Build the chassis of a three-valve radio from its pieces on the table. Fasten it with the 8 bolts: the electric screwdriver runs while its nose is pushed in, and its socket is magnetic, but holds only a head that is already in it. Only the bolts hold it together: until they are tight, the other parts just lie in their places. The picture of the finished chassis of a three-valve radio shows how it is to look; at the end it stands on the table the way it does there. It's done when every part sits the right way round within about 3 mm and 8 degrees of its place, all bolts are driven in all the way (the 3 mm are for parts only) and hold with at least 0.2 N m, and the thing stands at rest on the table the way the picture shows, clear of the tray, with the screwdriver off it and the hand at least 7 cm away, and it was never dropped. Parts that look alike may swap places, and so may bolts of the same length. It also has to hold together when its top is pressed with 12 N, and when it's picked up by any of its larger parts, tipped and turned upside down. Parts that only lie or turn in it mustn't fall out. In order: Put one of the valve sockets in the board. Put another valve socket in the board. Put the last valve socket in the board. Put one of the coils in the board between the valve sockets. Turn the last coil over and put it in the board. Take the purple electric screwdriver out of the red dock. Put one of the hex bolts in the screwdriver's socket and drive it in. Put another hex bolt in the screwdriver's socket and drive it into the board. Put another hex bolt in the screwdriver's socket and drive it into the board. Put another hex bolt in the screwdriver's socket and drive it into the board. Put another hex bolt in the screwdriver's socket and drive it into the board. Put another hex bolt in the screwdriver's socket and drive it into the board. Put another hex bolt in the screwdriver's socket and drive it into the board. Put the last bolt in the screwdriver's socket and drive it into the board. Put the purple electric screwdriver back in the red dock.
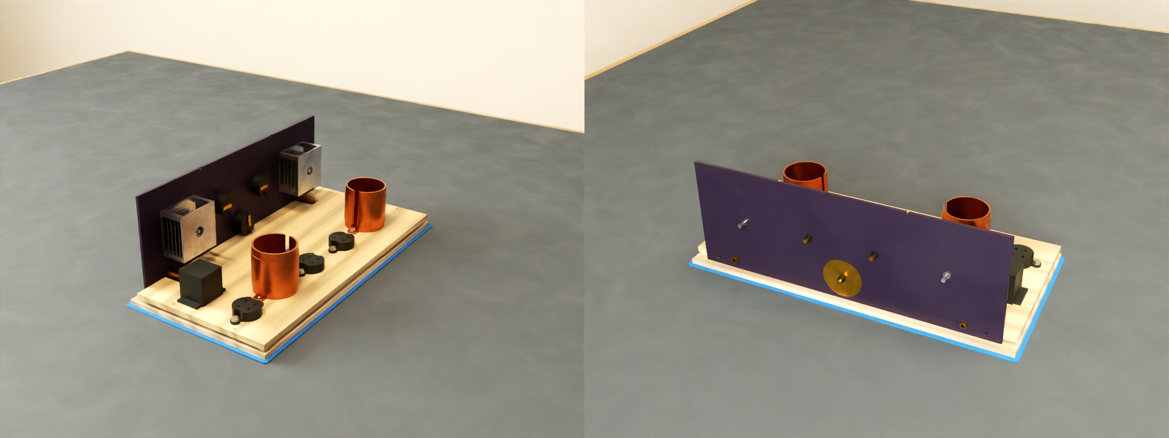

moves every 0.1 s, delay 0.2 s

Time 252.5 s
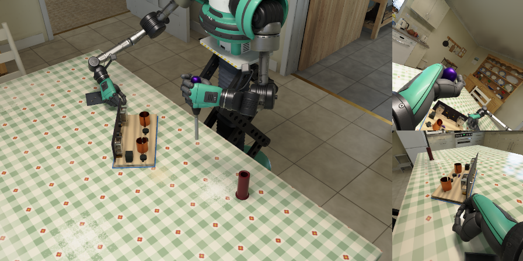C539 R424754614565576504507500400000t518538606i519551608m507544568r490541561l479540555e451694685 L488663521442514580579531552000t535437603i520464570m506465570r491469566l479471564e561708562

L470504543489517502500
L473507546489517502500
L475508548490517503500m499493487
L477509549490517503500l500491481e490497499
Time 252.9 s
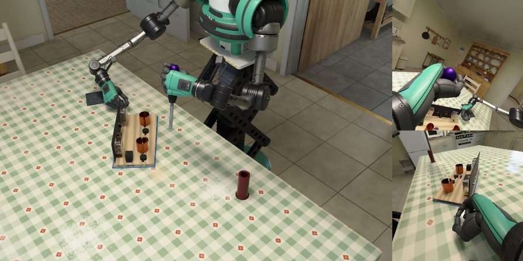C539 R426755613567574504506500400000t518538606i519551608m507544568r490541561l479540555e451695684 L474665541465527590589539523000t535437603i520464570m506465570r491469566l478471564e554707560

L479511549490517504500r499491484e492497497
L484516548490518504500
L489519548490518505500e492499502
L491519548491518505500e496498499
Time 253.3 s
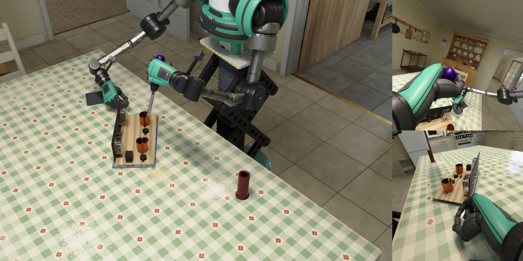C539 R426755613567575504506500400000t518538606i519551608m507544568r490541561l479540555e451695684 L466670559484536592589545498000t535437603i520464570m505465570r491469566l479471564e549706561

L493521547491518505500
L496523546491518506500
L499526545492518506500e495499500
L504529544493517506500
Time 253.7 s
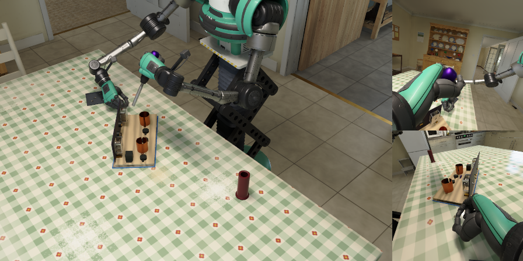C539 R426755613567575504506500400000t518538606i519551608m507544568r490541561l479540555e451694684 L463679579505547588582548469000t535437603i519464570m505465570r491469566l479471564e546706562

L507531542494517506500e499501503
L509531542494518506500i501490488m500493487e498499500
L510533539494517506500
L511536535494516506500e497501503
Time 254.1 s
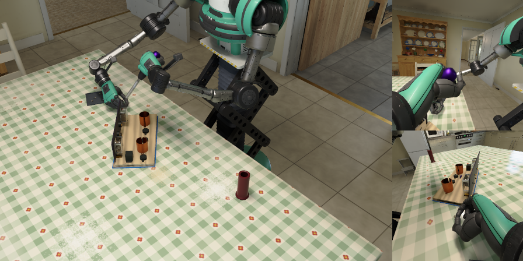C539 R426755613567575504506500400000t518538606i519551608m507544568r490541561l479540555e451694684 L465692597523556580566551445000t535437603i519464570m505465570r491469566l479471564e545706562

L512539531495515506500e499499498
L514541526496514505500
L515543522497513505500
L515543521497512505500e499502507
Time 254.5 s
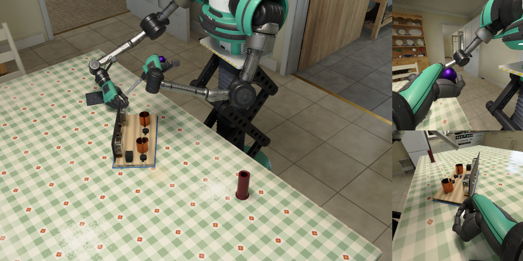C539 R426755613567575504506500400000t518538606i519551608m507544568r490541561l479540555e451695684 L470708611536563569547551428000t535437603i520464570m505465570r491469566l479471564e544706563

L514541521497512504500e497499499
L513538519497511504500e494497497
L510534516497509504500e492496497
L505527513498507503500l500491482
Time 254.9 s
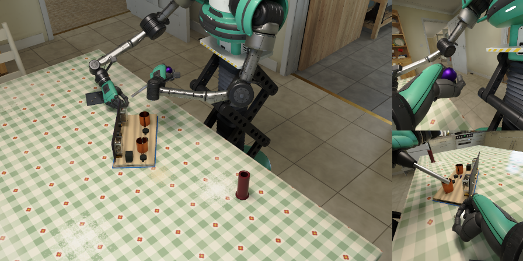C539 R426755613566575504506500400000t518538606i519551608m507544568r490541561l479540555e451695684 L477726620544567559531551419000t535437603i520464569m505465570r491469566l479471564e542706564

L499522508498505502500e488497503
L492515504499503502500
L490508501
hold
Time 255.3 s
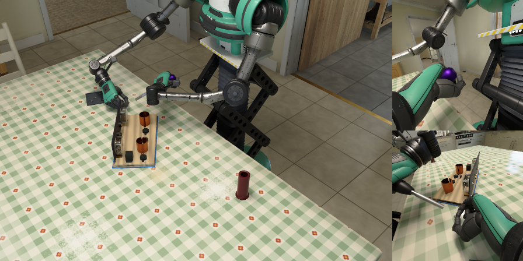C539 R426755613567575504506500400000t518538606i519551608m507544568r490541561l479540555e451695684 L478738625548570553521550416000t535437603i520464569m505465570r491469566l479471564e537705566

L499500500r498491484
L500499500
L500499500499500502500
Lr499491484
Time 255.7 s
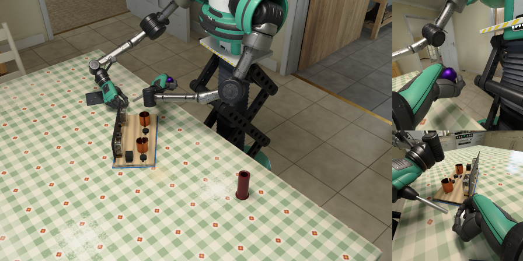C539 R426755613567575504506500400000t518538606i519551608m507544568r490541561l479540555e451695684 L476740625548570553520550416000t535437603i520464569m505465569r491469566l479471564e535704567

Ri501498499
hold
Li502490488
hold
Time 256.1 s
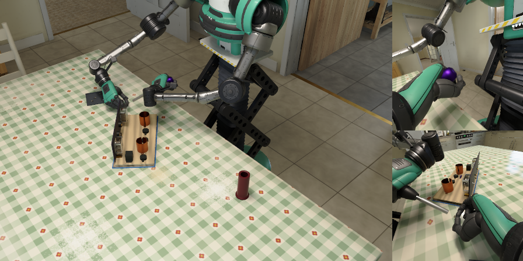C539 R426755613567575504506500400000t518538606i519551608m507544568r490541561l479540555e451695684 L476740625547571553520550416000t535437603i520464569m505465569r491469566l479471564e536704566

hold
hold
Li501490488
Ri500498499 Ll499491482
hold
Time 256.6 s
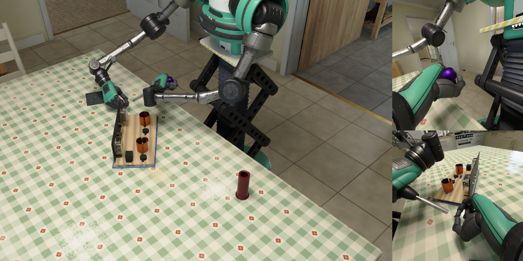C539 R426755613567575504506500400000t518539606i520551608m507544568r490541561l479540555e451695684 L476740625547571553520550416000t536437603i520464569m506465569r491469566l479471564e536704566

Lm500492488
hold
hold
hold
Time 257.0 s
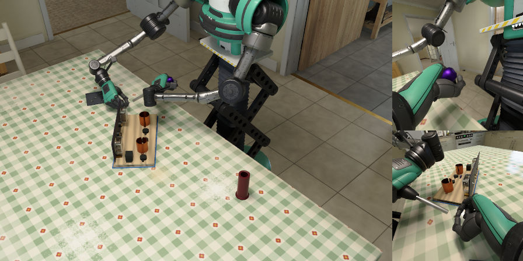C539 R426755613567575504506500400000t518539606i520551608m507544568r490541561l479540555e451695684 L476740625547571553520550416000t536437603i520464569m506465570r491469566l479471564e536704566

Li500490488
hold
Rt500503499i500497499 L500500500500500500500m499492488l500491483
Rt500504498i500496498m500500498r499501498l500500499 L498502501
Rt500505498m500500497r499500497l500501498 L496504502
Ri501495497r500500497 L494504502r499491485
Rm500500497r500501497l500501498 L493504500
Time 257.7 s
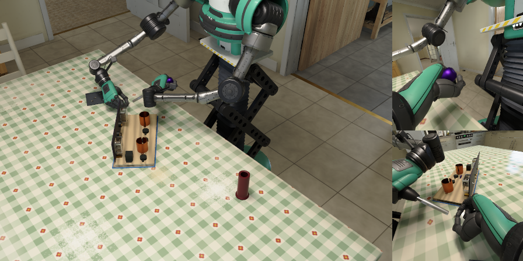C539 R426755613567575504506500400000t517539606i519551608m507544566r490542559l478541554e451695684 L475741625547570553520550416000t535437603i520464569m505465570r491469566l479470564e534704567

Rm500501498l500501498 Ll500491483
R500499500m500501498 L498500500
Rr500501499 Li501490488
L500499500
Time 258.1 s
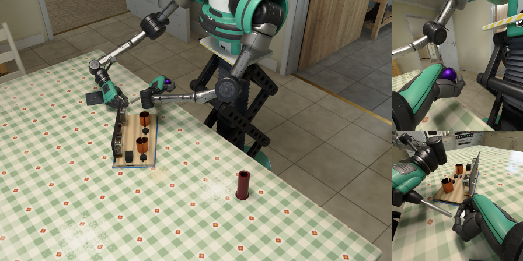C539 R426755613567575504506500400000t517539606i519551608m507545563r490543556l478542552e451695684 L473742625547570553520550416000t535437603i520464569m505465570r491469566l479470564e532703568

Rm500500499 Lr500491485
hold
Rl500500499
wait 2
Lm500493487
Lr499491485
L499499500
L497498499l499491483
L497498499
L497499500
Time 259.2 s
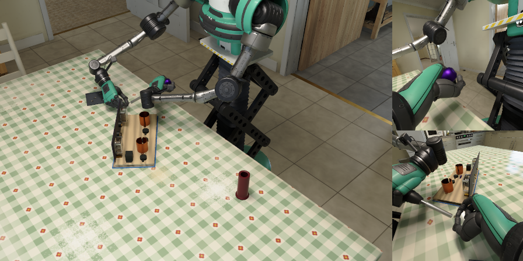C539 R426755613567575504506500400000t517539606i519551608m507545562r490543556l478542551e451695684 L473742625547570553520550416000t535437603i520464569m505465570r491469566l479470564e532703568

L497500500
L497500500r499491485
Lm500492488
Rt501505498 Li502490488l500491483
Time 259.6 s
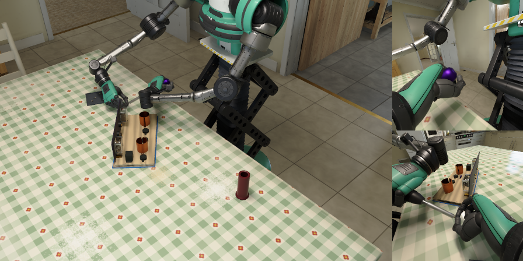C539 R425755613566575504506500400000t517539606i519551608m507545562r490543556l478542551e451694684 L472742625547570553520550416000t535437603i520464569m506465570r491469566l479470564e530703569

L500500500
hold
Lr498491485
Li501490488
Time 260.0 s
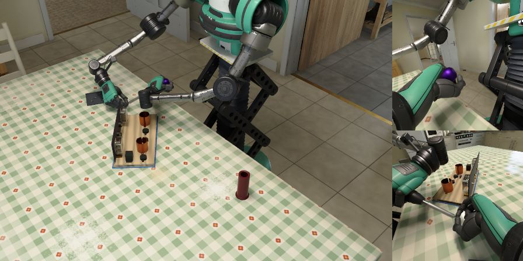C539 R425755613567575504506500400000t517539606i519551608m507545562r490543556l478542551e451694684 L472742625547571553520550416000t536437603i520464569m506465570r491469566l479470564e531703569

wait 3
Li501490488r499491485
Rt502506496i501493495m500500501l501500501
Rt502511493i502489492r500499501 L499500500
Rt503514491i503486490 Li500490488m499492488
Rt503515491r499500500 L498501500
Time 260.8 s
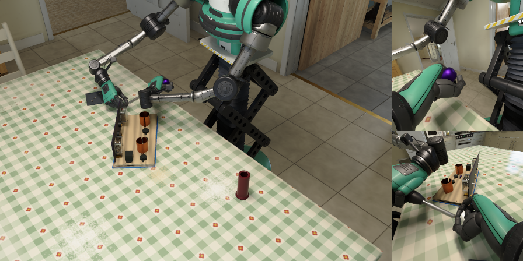C539 R425755613567575504506500400000t517539606i519551608m507545563r490543556l478542551e451694684 L472742625547571553520550416000t536437603i520464569m506465570r491469566l479470564e531703569

Rr500501499 L497502500500500500500
Rm500500499l500500499 L497501500l499491483
L497501500
L497501499
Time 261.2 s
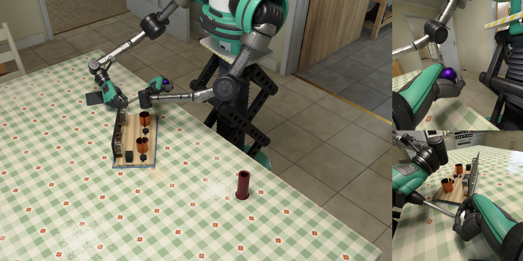C539 R425755614566575504506500400000t517539606i519551608m507545563r490543557l478542552e451694684 L471743626546571553520550416000t535437603i520464569m505465570r491469566l479470564e530703569

Ri503486489 L497501499
L497501500
Lm500493487
Li501490487
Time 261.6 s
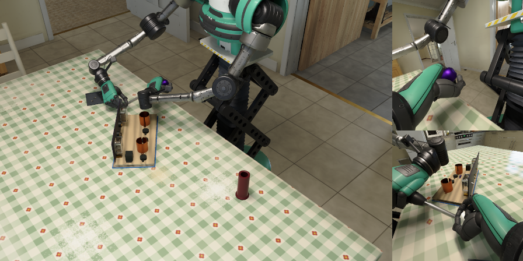C539 R425755613566575504506500400000t517540606i519551608m507545562r490543556l478542551e451694684 L470743625546571553520550416000t535437603i519464569m505465570r491469566l479470564e529702570

R503498499500499500500 Ll500491483
L501498499
L503496499
L503496499
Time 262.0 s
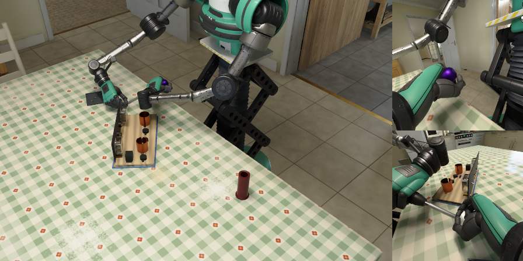C539 R425755613566575504507500400000t517539606i519551608m507545562r490543556l478542551e451694683 L470743626545572553520550416000t535437603i520464569m506465570r491469566l479470564e530702569

L502497500r499491485
L501498500
hold
hold
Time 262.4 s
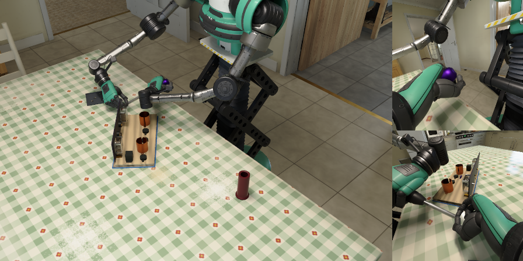C539 R425755613566575505507500400000t517539606i519551608m507545562r490543556l478542551e451694684 L471742625546571553520550416000t535437603i520464569m506465570r491469566l479470564e531703569

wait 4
Li502490488
hold
hold
R501500500t501508495i501492494
Rt500501500i500499500 L501498500i501490488l499491483
R501500500t499499500i499501500 L502497499m499492488
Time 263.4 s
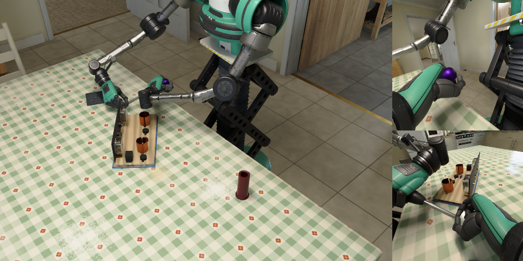C539 R425755613566575505507500400000t518539606i520551608m507545562r490543556l478542551e451694684 L471742625546571553520550416000t536437603i520464569m506465569r491469566l479470564e531703569

Rt500498500i497502500 L502496499
Rt500497500i499503500 L503496500
Rt500497500i499503500 L505495500
Rt500494500i499508500m500499504r500499502l500499501 L506495500
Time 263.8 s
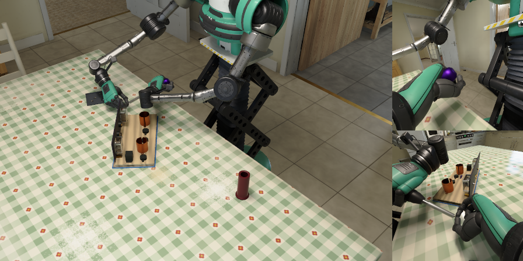C539 R426755613566575505507500400000t517537607i519553608m507545562r490543556l478542551e451695684 L472741625547570553521550416000t536437603i520464569m505465570r491469566l479471564e532703569

Rt500496500m500498507r500498506l501498505 L507495500l500491483
Rt500498500m500498508r500499504l500498504 L506496500i501490488
Rm499500506r500498506l501498504
Rm499501505r500499505l500499505 L501499500
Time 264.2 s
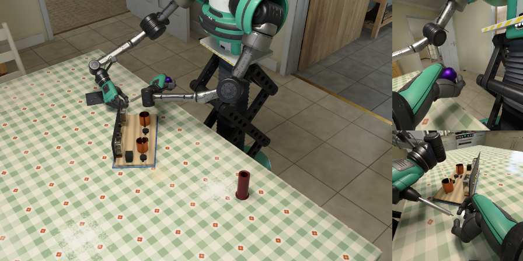C539 R426755613566575505507500400004t517533607i518560608m507543569r490542561l478540554e451695684 L475740625547571553520550416000t536437603i520464569m505465570r491469566l479470564e535704567

Rr500498503
Rr500500502
hold
hold
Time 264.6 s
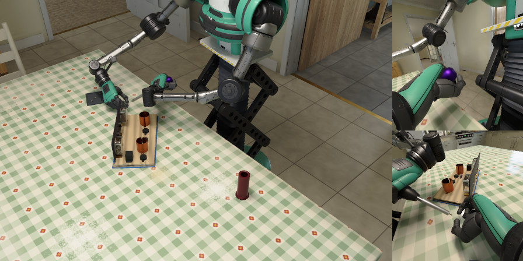C539 R426755613566575505507500400004t517533607i518561608m506544574r490540565l478539559e451695684 L475740625547570553520550416000t536437603i520464569m505465570r491469566l479470564e535704567

Rm500500501 Lm500492488
hold
hold
Li500490488
hold
hold
hold
hold
Li501490488
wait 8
Li502490488m500493487
hold
hold
hold
hold
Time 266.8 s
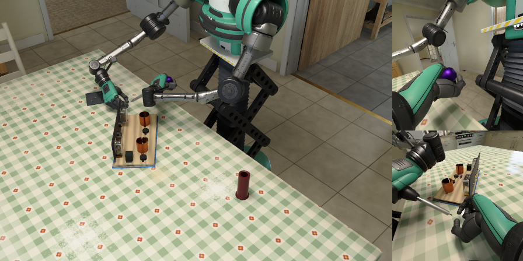C539 R426755613566575505507500400004t517533607i518561608m506543574r490540566l478539559e451695684 L475740625547570553520550416000t536437603i520464569m506465569r491469566l479470564e535704567

hold
Li501490488
hold
hold
Lm499492488
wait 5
Li501490488
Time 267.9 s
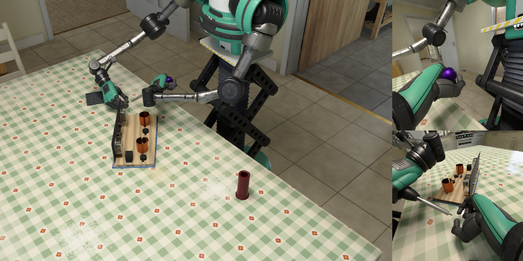C539 R426755613566575505507500400004t517533607i518561608m506543574r490540566l478539559e451695684 L475740625547570553520550416000t536437603i520464569m505465570r491469566l479470564e535704567

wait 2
R500495500 L501495499500499500500
R501486499500501501500 L505488496501498499500
R503475496501504504500 L502481488504494495500
R507464492503509508500 L492476476507488489500m500492488
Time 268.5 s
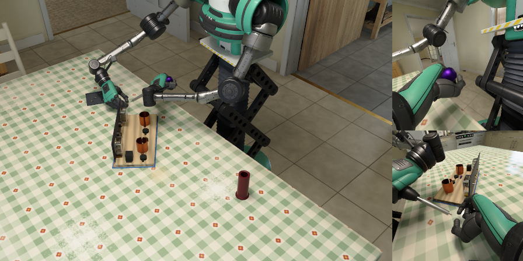C539 R426751613566575504506500400004t517533607i518561608m506543574r490540566l478539559e451695685 L476737624547569555523551417000t536437603i520464569m505465570r491469566l479470564e536705566

R511456489504512511500 L484473466510483484500
R513451487505513512500 L481473462512481482500l499491483e507497488
R516456484505515514500 L480474463513481482500
R518468481506518517500 L480473462512481482500
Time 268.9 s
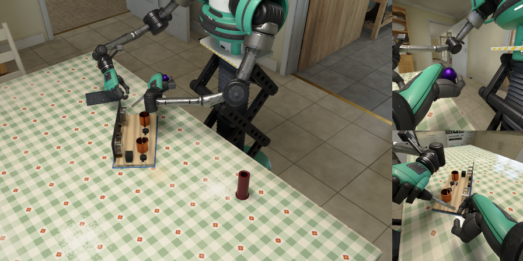C539 R429736609554584499491505401004t517533607i518561608m506543574r490540566l478539559e453694700 L471726613546551573550553432000t536437603i520464569m505465570r491469566l479470564e540704562

R521483478507521519500 L481472463512481481500r499491486
R522496476507522520500 L482472462512480481500
R521509476506521520500 L482473463512480482500
R519522477506521520500 L482473463512480482500
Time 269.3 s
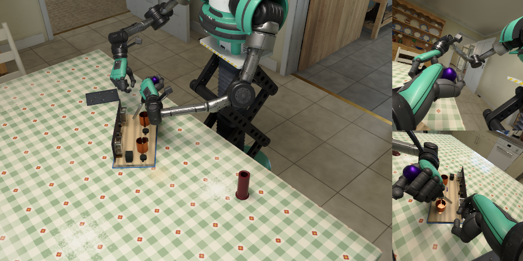C539 R437729599525597496457507410004t517533607i518561608m506543574r490540566l478539559e455693705 L461713596530521593582544463000t536437603i520464569m505465569r491469566l479471564e545704559

R517528479506519518500 L482472464512481482500e519499490
R514525484505515514500 L483472466512482482500i500490488l500491483
R509516490503509510500 L485478470511483484500
R505508496502504505500 L488490476508486487500
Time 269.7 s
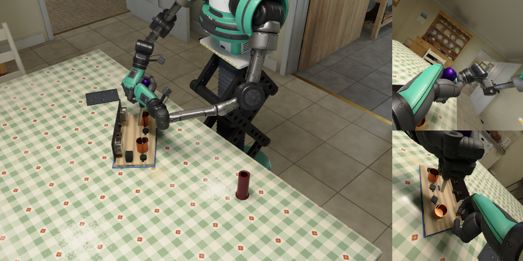C539 R442738592504600499437501422004t517533607i518561608m506543574r490540566l478539559e462701696 L454702582510501600596526490000t536437603i520464569m505465569r491469566l479471564e552704555

L491503484505490491500
L495514494
R499501500500500500500 L498520500501498499500i501490487
R500500500 L500518501
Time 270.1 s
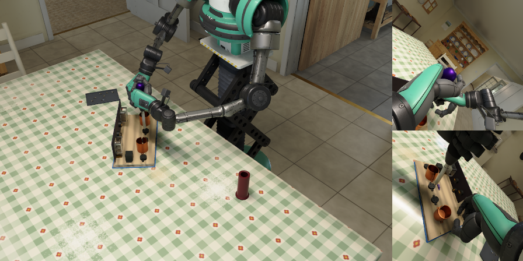C539 R443740591499600500434500425004t517533607i518561608m506543574r490540566l478539559e464703694 L450702575494491599599513507000t535437603i519463570m505465569r491469566l479471564e555704555

L501511500499500500500
L501504500
Li502490487
hold
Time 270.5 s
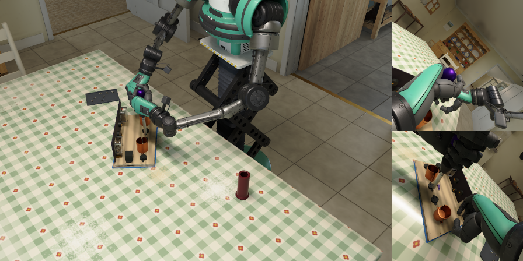C539 R443740591499600500434500425004t517533607i518561608m506543574r490540566l478539559e464703694 L450707575494491599599513507000t535437603i519464569m505465569r491469566l479471564e554705556

hold
hold
hold
L500499500499500500500l500490483
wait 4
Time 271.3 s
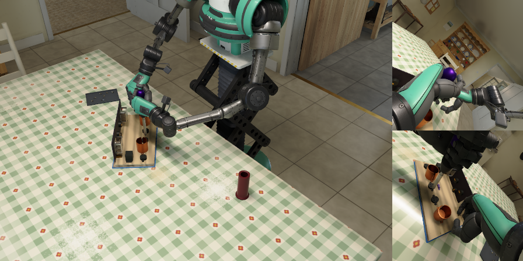C539 R443740591499600500434500425004t517533607i518561608m506543574r490540566l478539559e464703694 L449707575494491599599513507000t536437603i520464569m505465569r491469566l479470564e554705556

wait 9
Ll499491484
hold
L500501500
L499503500
L498504499
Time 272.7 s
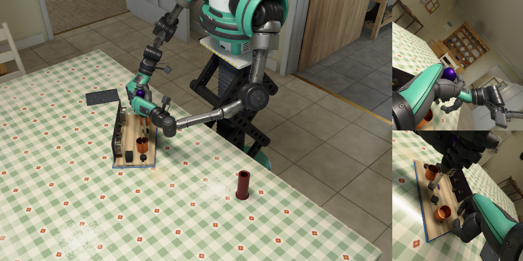C539 R443740591499600500434500425004t517533607i518561608m506543574r490540566l478539559e464703694 L449707575494491599599513507000t536437603i520464569m505465569r491469566l479471564e554705556

L499503499
L500502500
L500502500
L500502500
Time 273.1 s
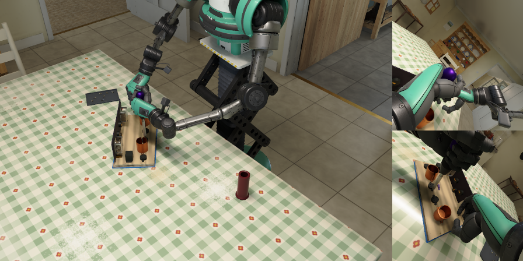C539 R443740591499600500434500425004t517533607i518561608m506543574r490540566l478539559e464703694 L449709575494491599599513507000t536437603i520464569m505465569r491469566l479471564e553705557

L500502500
L501502500
L501502500
Li501490487
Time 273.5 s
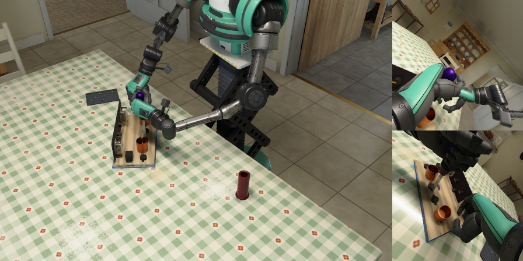C539 R443740591499600500434500425004t517533607i518561608m506543574r490540566l478539559e464703694 L449710575494491599599513507000t536437603i520464569m505465569r491469566l479471564e553705557

L500500501
hold
Ll500490483
hold
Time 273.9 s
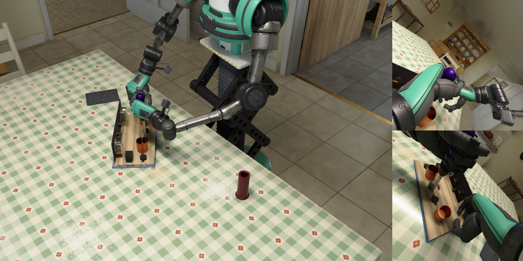C539 R443740591499600500434500425004t517533607i518561608m506543574r490540566l478539559e464703694 L449711575494491599599513507000t535437603i520464569m505465569r491469566l479470564e553705557

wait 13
Ll499491484
hold
hold
hold
hold
hold
hold
hold
Ll500490484
hold
hold
hold
hold
hold
hold
hold
R499500502t500497500i499502499
R493502508499499499500 L500501500
R487504517499498498500 L501502500500500500500
R479507528498496496500i500501500 L500503500
R473509536497495495500 L500504501501500500500
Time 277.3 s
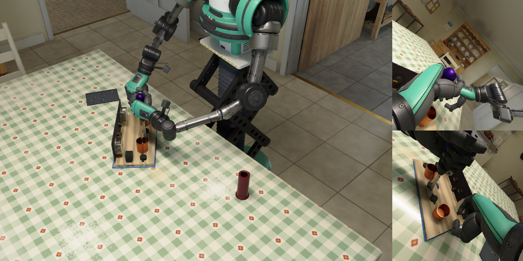C539 R440741594501600499435500424008t517531606i518563608m506544574r490540566l478539559e463702698 L449711575494491599599513507000t535437603i520464569m505465569r491469566l479470564e552705557

R468510540497495494500 L500505501
R467511540498495494500
R467511540497495494500 L500504500
R468511541497494494500 L500504500
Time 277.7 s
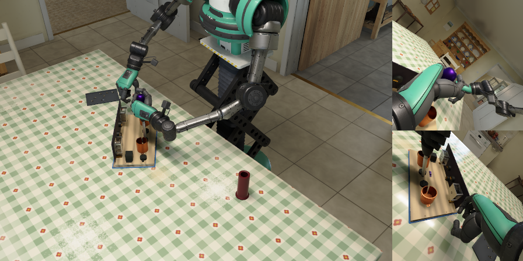C539 R428745609508600497441502419008t517530606i518563608m506544574r490540566l478539559e459693713 L449712575494492599599513507000t535437603i520464569m505465569r491469566l479470564e552705557

R468511541497494494500
R467510540497495494500
R468510539497495495500 L500504500
R469510538497495495500 Ll499491484
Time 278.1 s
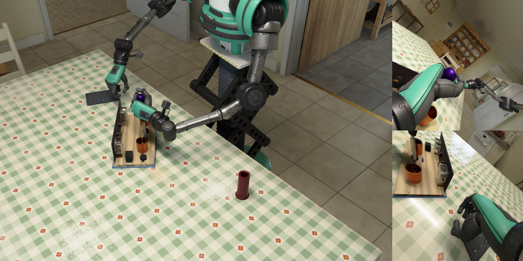C539 R415750626517598494449503414008t517530606i518563608m506544574r490540566l478539559e456683723 L449712575494492599599513507000t535437603i520464569m506465569r491469566l479470564e552705557

R473509534498496495500
R477508530498496495500
R481507525498496496500
R484508520499497497500
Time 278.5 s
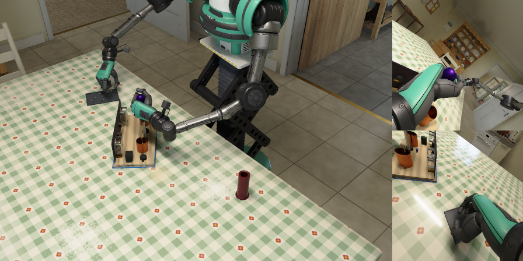C539 R402754642525596491455504411008t517530606i518563608m506544574r490540566l478539559e455680725 L449712575494492599599513507000t535437603i520464569m506465569r491469566l479471564e552705558

R490510512
R496512505500499499500
R499508501
L500504500
